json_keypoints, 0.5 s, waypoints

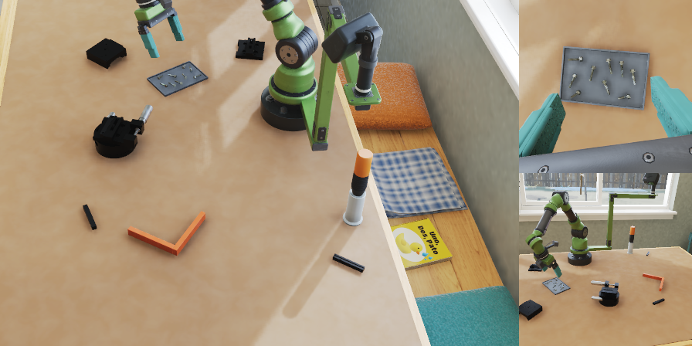R 329 -184 111, -30 29 -91, 71 71 0, 94. Camera 364 1585 1354, -13 -70 -70, -99 14 4
{"arm": {"points": [364.7, -218.7, 219.8, 288.7, -224.0, 111.0, 369.1, -143.3, 110.6]}}

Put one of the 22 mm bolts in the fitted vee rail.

{"arm": {"points": [341.6, -207.2, 226.7, 277.2, -210.9, 116.2, 347.8, -157.9, 108.8]}}
